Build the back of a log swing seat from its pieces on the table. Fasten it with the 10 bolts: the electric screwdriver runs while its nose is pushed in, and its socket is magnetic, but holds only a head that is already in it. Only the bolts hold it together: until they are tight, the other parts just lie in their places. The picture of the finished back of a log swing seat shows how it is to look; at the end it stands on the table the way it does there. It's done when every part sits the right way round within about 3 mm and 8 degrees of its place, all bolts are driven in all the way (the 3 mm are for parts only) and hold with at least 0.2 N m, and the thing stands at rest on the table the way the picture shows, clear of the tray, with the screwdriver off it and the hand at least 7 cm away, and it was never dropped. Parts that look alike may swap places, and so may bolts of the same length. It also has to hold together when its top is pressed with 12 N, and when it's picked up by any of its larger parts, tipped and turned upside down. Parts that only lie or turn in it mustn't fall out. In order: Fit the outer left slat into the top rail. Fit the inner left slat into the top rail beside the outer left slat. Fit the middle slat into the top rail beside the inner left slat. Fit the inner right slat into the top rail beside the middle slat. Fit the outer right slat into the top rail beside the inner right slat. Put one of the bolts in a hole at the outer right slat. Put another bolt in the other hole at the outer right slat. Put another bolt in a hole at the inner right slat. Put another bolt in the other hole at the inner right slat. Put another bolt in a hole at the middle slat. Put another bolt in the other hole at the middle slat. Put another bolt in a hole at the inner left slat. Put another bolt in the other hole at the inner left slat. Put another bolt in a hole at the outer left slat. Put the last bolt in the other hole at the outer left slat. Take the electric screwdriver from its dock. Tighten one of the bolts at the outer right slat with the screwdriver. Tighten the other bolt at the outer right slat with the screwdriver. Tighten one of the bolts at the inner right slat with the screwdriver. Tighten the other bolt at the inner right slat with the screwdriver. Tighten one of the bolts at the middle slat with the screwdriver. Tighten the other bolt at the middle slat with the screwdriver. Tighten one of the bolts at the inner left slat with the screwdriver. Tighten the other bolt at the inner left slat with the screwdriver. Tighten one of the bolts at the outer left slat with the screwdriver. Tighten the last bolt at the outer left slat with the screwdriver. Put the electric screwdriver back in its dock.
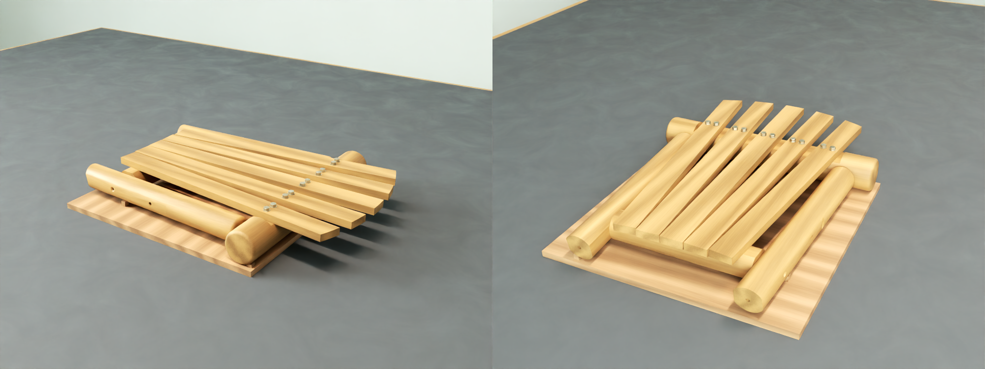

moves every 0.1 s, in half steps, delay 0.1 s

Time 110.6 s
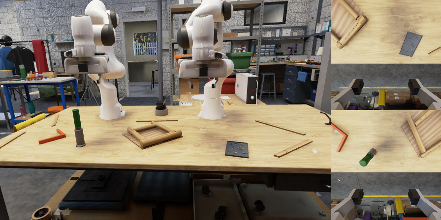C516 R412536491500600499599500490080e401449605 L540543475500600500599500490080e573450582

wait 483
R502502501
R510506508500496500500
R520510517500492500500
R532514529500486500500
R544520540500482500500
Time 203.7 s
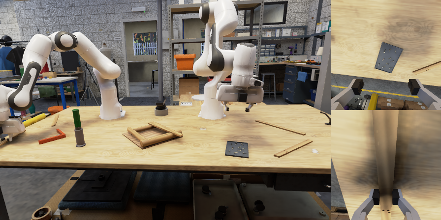C516 R285609507500600499600500504020e350483567 L579572480490599502600510500080e578451573

R532446523502512488500 L415502527514464536500
R545438531501516484500 L408500531516462541500
R559438538500520479500 L403500534520460542500
R572438542501524477500 L401502533524460542500
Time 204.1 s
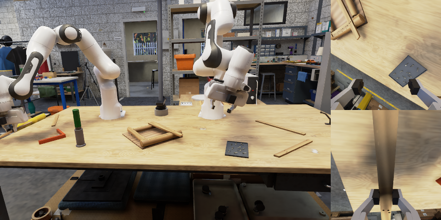C516 R293598513510600499599490494020e355474573 L560572486463593505589535529080e577451575

R583440544504526474500 L400504530527462540500
R592444540505526472500 L400502529531466542500
R597450538507526473500 L402498529533468542470
R599454532507526473500 L404498530535470541500
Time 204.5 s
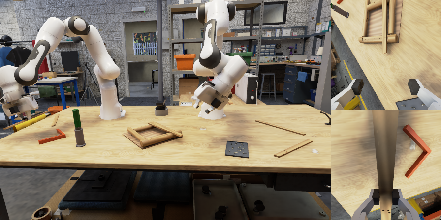C516 R311586522527596497593473475020e365462583 L539573493435576508564548560080e575451574

R600460528507524471500 L403498532537472541500
R601462525509524471500 L401500533540474540500
R604462523511524472500 L401498533541478541500
R605464519511522472500 L402500536543482541500
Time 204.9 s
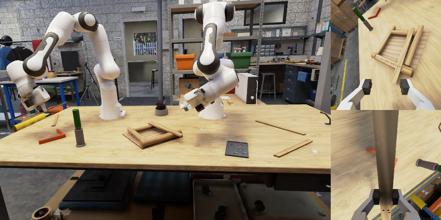C516 R333577528544590495580459456020e376455592 L517572500414551510535542584050e572453569

R604470515511522472500 L407500535546484540500
R608472512514522471500 L408502531544488540500
R608472510516522471500 L415502527543490537500
R608472510516520471500 L431504526536494533500
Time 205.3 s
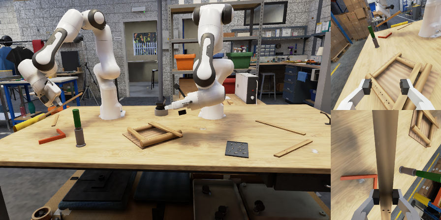C516 R355571531560580494561449439020e386451599 L497572506403520511515519597050e567457559

R609474508516518471500 L445504522529496526500
R610476504516518471500 L462504513522498518500
R611478502517518472500 L476502509513500513500
R609476502517518472500
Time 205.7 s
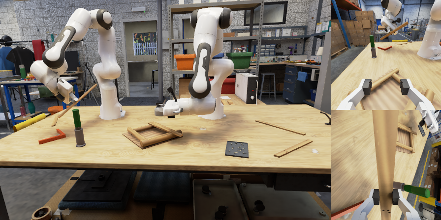C516 R379565532573567492541447426020e395449605 L486573510401502511511501599050e563463550

R609476500518516470500 L497502501501500503500
R611476496520514471500 L500500500
R611478494520514471500e527500509
R611478490520514471500
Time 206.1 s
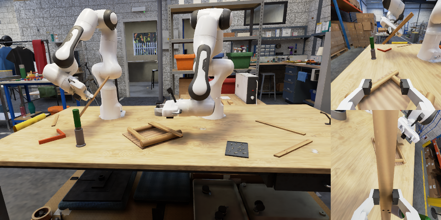C516 R402561532585552491521453414020e401449609 L485573511401500511511500599050e563464548

R609480487522512471500
R608480485522510471500
R605482481522510471500
R607480476522510471500
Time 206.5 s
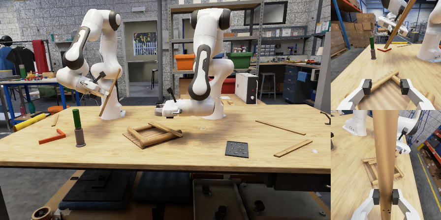C516 R426556529593535491504465406020e404449609 L486573511401500511511500599050e563464548

R606478471524508472500
R603476468524506472500
R600478465524506472500
R596478462521506473500
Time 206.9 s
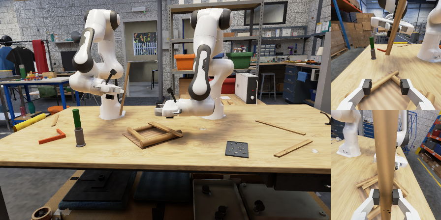C516 R448552522598518491494482402020e403449603 L485573511401500511511500599050e563464548

R592480463518504476500
R585486465516502482500
R579492469513502485500
R566496477508502490500
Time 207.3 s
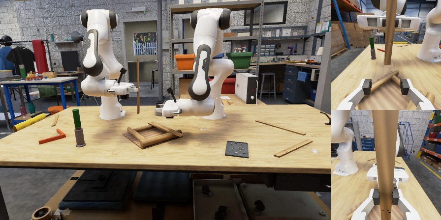C516 R467548515599504490490497401020e402451593 L486573511401500511511500599050e563464548

R552498488
R534498492
R522500497
R509502499
